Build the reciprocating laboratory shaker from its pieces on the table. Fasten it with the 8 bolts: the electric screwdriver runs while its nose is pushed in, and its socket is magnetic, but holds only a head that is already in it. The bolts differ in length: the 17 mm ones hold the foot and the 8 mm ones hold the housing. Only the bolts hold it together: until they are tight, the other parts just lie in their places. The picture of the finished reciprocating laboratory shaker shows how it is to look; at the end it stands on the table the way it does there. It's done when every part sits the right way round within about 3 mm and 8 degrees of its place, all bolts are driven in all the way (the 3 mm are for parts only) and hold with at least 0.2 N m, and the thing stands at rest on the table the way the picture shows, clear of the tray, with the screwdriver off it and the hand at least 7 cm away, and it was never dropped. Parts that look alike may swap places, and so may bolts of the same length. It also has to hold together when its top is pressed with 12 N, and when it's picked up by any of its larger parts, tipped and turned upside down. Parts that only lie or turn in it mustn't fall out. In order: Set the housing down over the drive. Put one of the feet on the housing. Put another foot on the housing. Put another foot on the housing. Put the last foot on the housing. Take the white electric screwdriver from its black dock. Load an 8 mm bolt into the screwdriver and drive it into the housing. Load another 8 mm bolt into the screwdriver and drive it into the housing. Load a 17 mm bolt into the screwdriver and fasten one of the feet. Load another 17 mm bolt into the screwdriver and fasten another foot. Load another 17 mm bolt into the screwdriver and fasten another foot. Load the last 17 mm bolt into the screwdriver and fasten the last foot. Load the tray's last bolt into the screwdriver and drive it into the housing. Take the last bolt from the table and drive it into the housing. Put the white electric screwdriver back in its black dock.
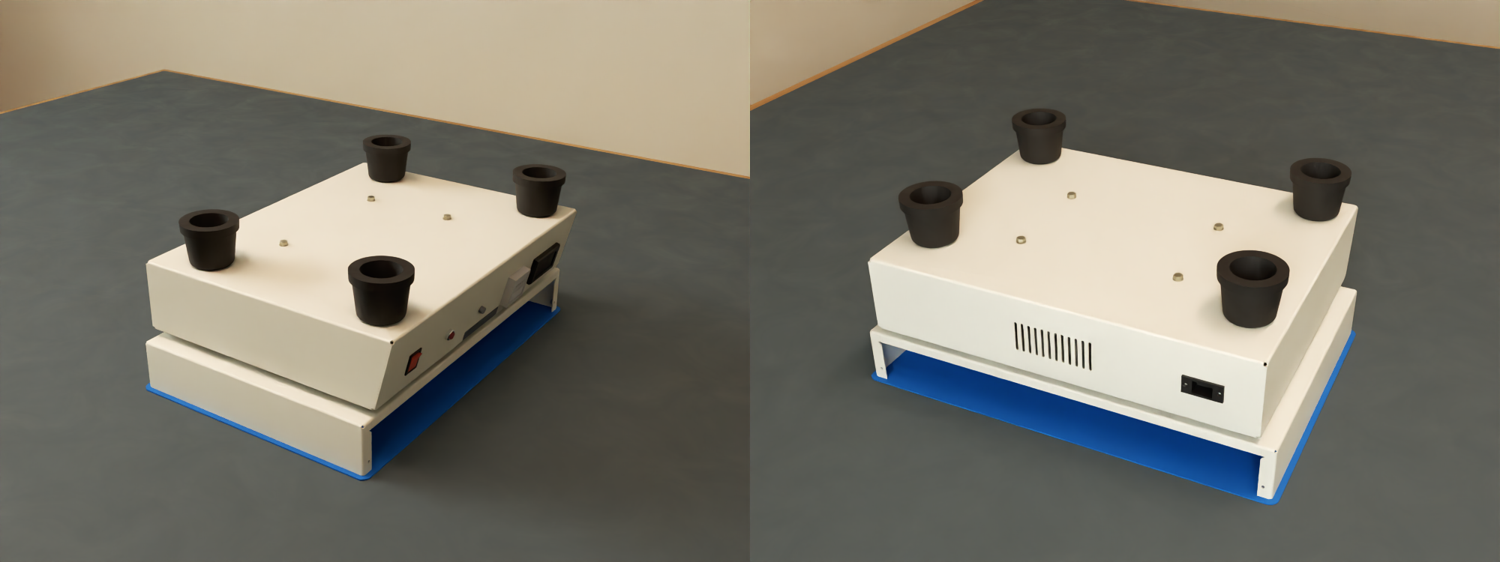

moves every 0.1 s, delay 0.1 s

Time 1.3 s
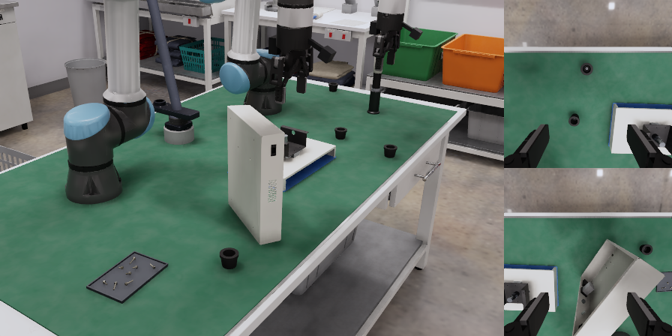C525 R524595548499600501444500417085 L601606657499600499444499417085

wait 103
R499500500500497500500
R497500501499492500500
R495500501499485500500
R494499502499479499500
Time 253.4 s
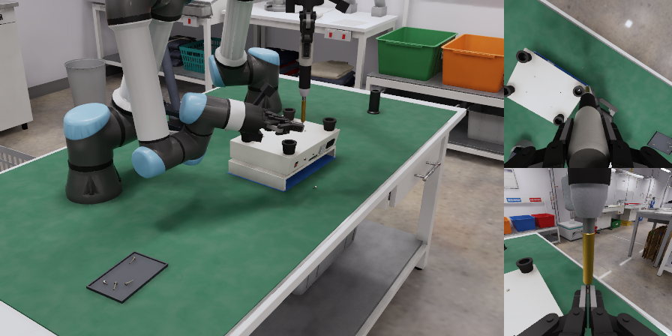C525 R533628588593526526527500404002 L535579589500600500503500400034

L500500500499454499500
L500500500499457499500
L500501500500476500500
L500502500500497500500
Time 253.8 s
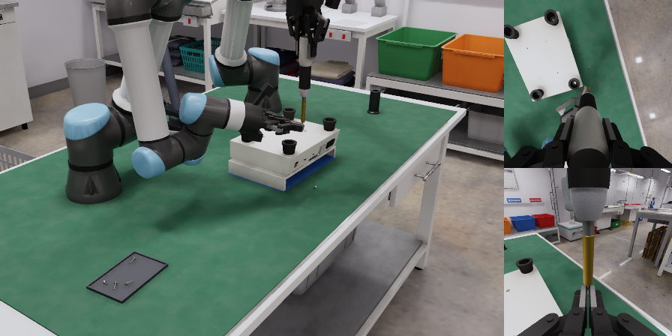C525 R533628588593526526527500404002 L535579589501600500566499425034

L500502500500504500500
L500502500500504500500
hold
L500502500
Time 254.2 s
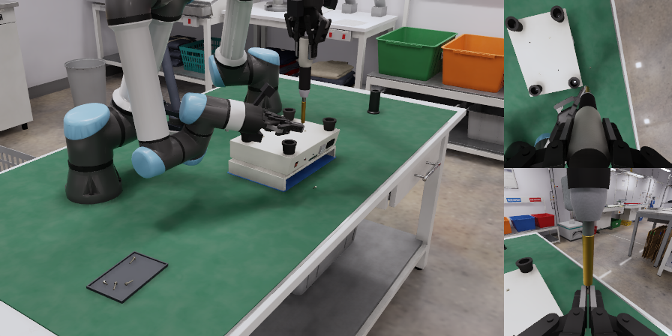C525 R533628588593527526527500404002 L535580589501600500566499425034

hold
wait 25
R500499500500500499514
hold
hold
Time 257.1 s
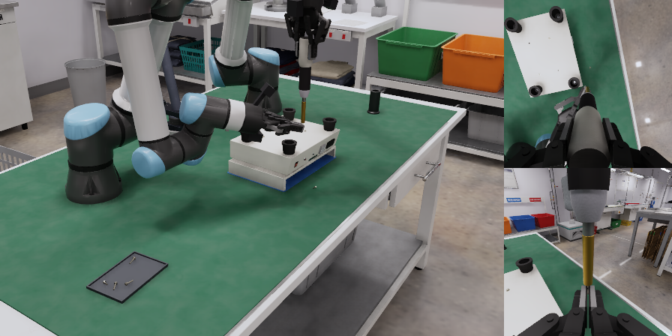C525 R533628588593526526527500404005 L535580589501600500566499425034

hold
hold
hold
R499500500
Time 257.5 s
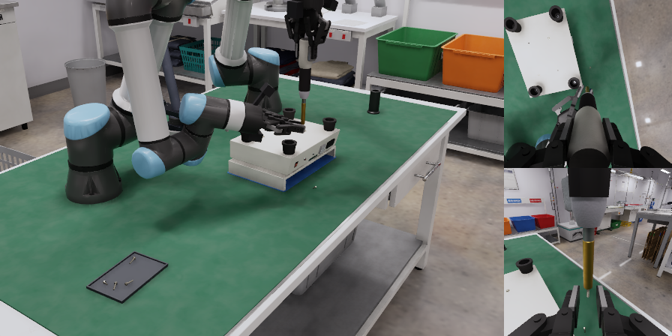C525 R533628588593526526527500404020 L535580589501600500566499425034

R496499499
R492498498
R487497494501500501500
R483497489503500503489 L500498500
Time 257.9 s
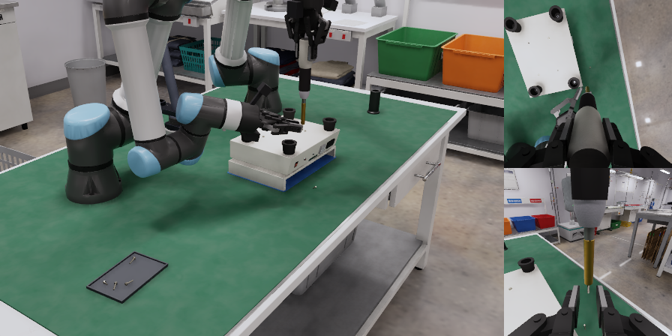C525 R530627588593526526527500404020 L535580589501600500566499425034

R482499481506502506500 L499497501
R482503472510503510500 L498496502
R485506463514505513500 L495499507500501500500
R487508457516507516500 L492503511500503500500
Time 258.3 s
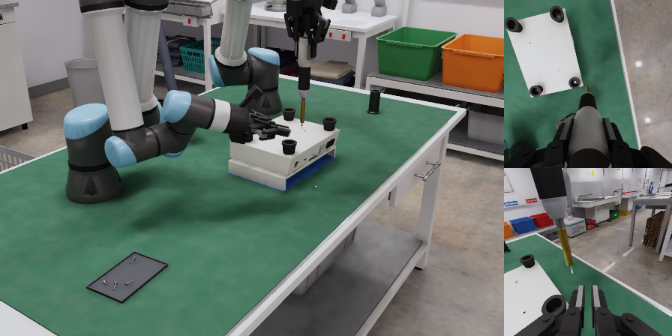C525 R522628577591532527523515404008 L535580589501600500566499424034

R489510455517509518500 L489511515500504500500
R489511453517510518500 L487517517500504501500
R489511452516511518500 L489519515
R489512450516512519500 L492517512500502500500
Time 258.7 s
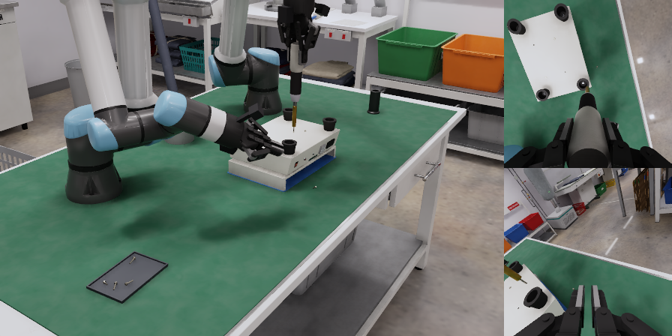C525 R518632557585546526504543410008 L530586596500600500561500421034

R489512449516513519500 L496512507
R488511450515514519500 L499506503
R487511451514515519500
R488511453514515518500 L500500500
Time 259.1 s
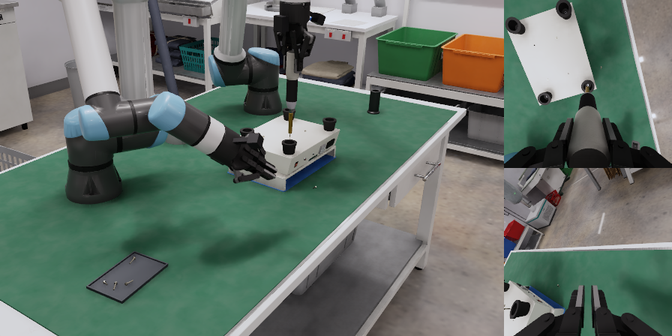C525 R513637535575562525474561425008 L528591599501600500560499420034

R485512456513516517500
R480511460512517517500
R472511465512518517500
R465510471511518517500
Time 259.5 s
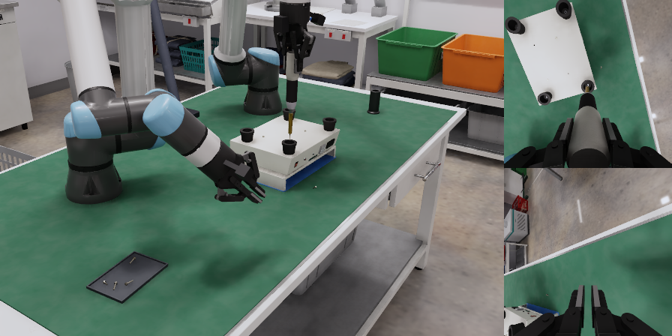C525 R505642517563574522443564449008 L528591598501600500560499420034

R461511475510518517500
R457512476509519517500
R455512476508520517500
R454511476508520517500
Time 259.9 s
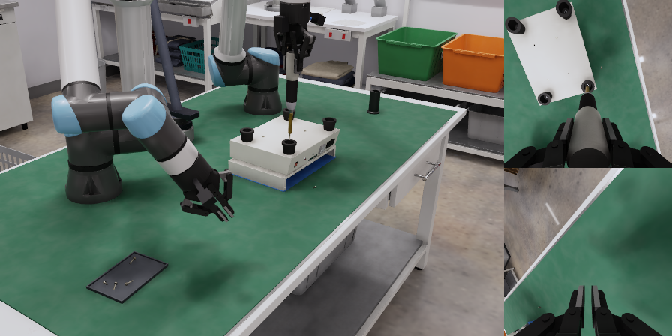C525 R487647506549585519418552478008 L528591598500600500560499420034

R455510477507520516500
R456510477506521516500
R456510478505521516500
R455511479505521516500
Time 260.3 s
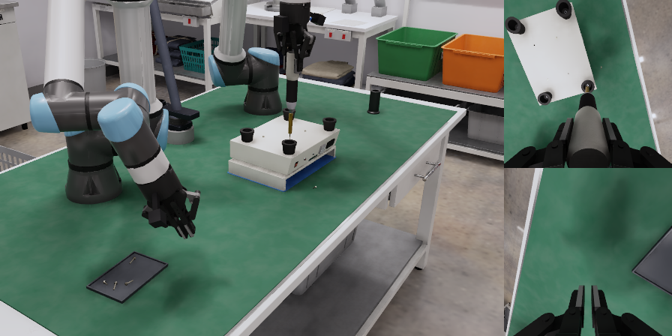C525 R467652496534593516406532511008 L528591598501600500560499420034

R455511480504522516500
R455510480502522516500
R460508481501520514500
R467507483500516511500
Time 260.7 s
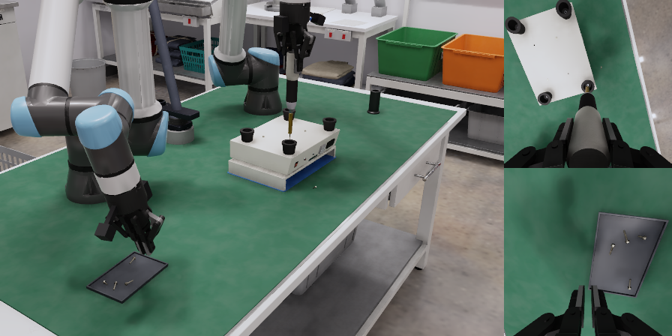C525 R447656487517598514410510543008 L528591598501600500560499420034

R476505487500512509500
R485504492499508506500
R494502496499504503500
hold
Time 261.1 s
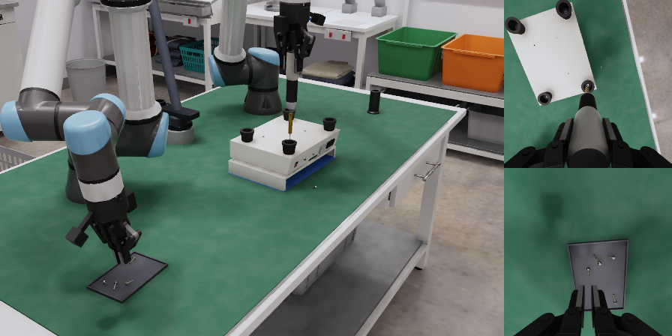C525 R438658483509599512418501557008 L528591598501600500560499420034

R500500499
hold
hold
hold
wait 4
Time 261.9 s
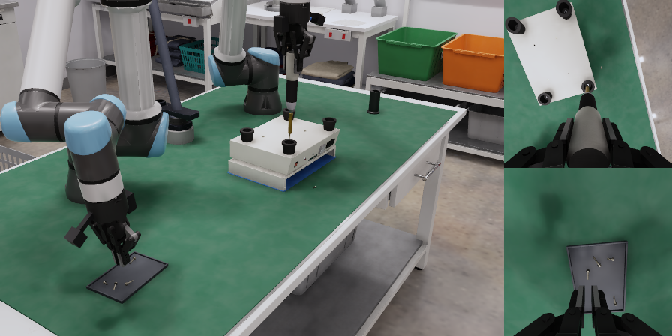C525 R438658482509599511418501557008 L528591598501600500560499420034

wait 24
R501504501 L500502499
R502509503 L499505499
R504516505 L499510499
R505521506 L500512499
R504522507 L500511500
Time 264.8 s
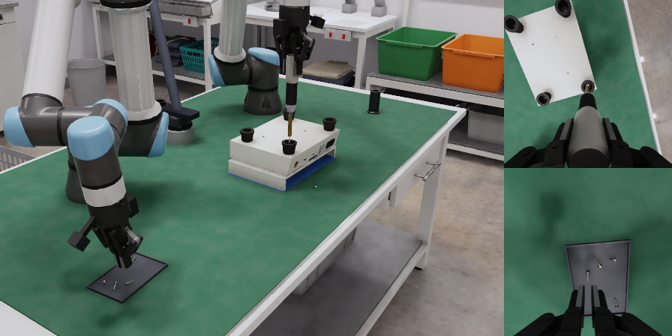C525 R439662483509599511418501557008 L528593598501600500560499420034

R504519506 L500507500
R503514504 L500503500
R501509502
R500505500
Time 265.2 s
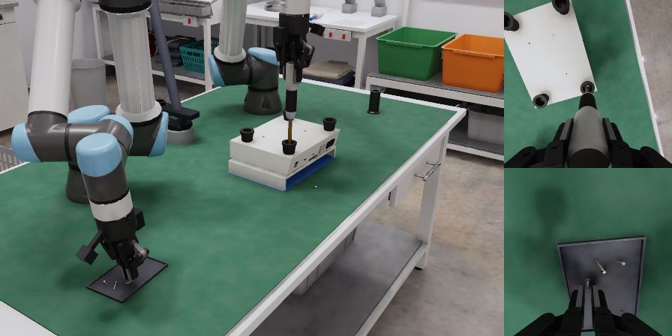C525 R441670486508599512418500557008 L528597598501600500560499420034

R500503500
R501502500
hold
hold
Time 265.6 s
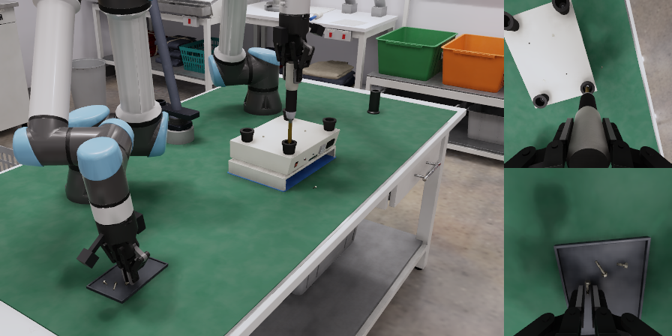C525 R441672486508599511418500557008 L528597598501600500560499420034

hold
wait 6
R500501500500500500495
hold
L500500499
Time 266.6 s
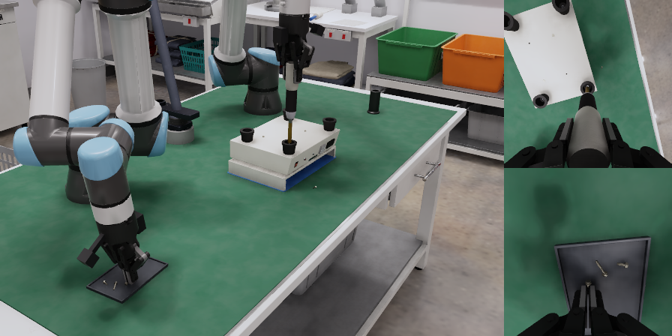C525 R441672486508599511418500557002 L528597598501600500560499420034

L500502499
L500504500
hold
L500501500
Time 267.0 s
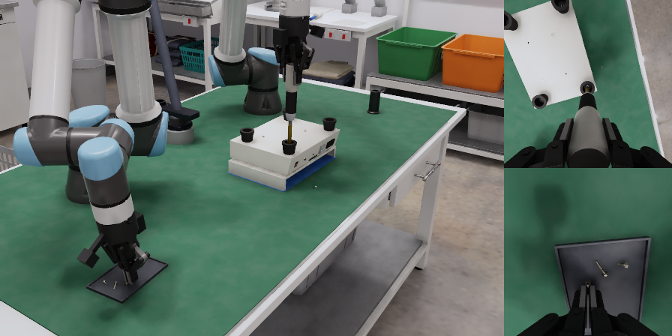C525 R441672486508599511418500557002 L528599598500600500560499420034

hold
hold
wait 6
L500500499
L501501499
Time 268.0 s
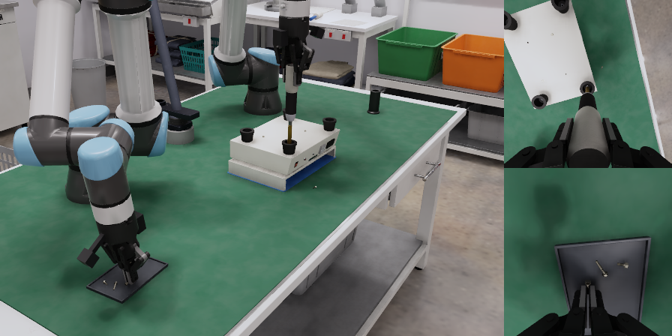C525 R441672486508599511418500557002 L528599598501600500560499420034

L501503500
L500503500
L500503500
L500502500
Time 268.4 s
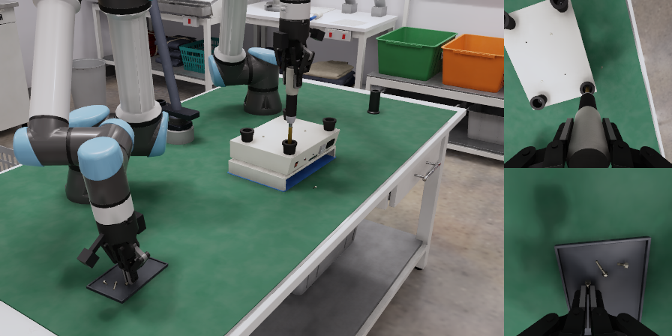C525 R441672486508599511418500557002 L528600598501600500560499420034

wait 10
L500500500
L499499500
L499498500
hold
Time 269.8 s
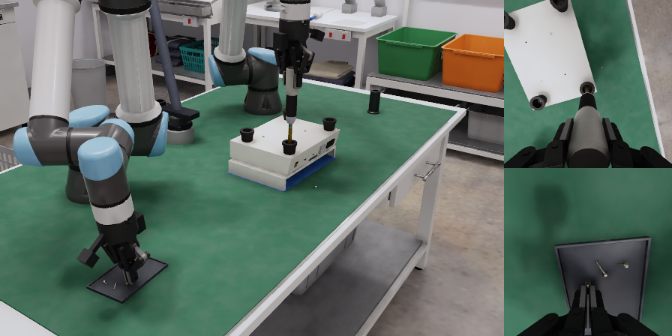C525 R441672486508599511418500557002 L528601598501600500560499420034

L500500500
L500502500
L500502499
hold
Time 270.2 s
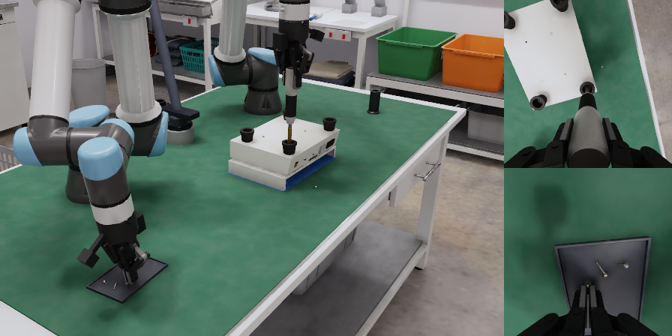C525 R441672486508599511418500557002 L528601598501600500560499420034

hold
L500501500
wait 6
L500502500
L500504500
L500505500
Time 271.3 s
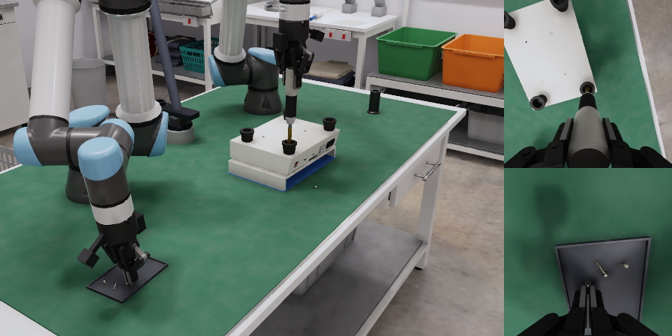C525 R441672486508599511418500557002 L528601598501600500560500420034

L500505500
L500506500
hold
L500506500
